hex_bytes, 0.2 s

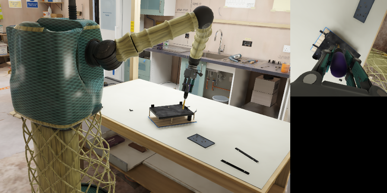R 322 555 1733, -17 97 -16, -72 -23 -66, 32. Base. Camera 800, 1 34 94, 100 -4 0

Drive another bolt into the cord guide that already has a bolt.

8887718057B87EC8C4FEF800800800
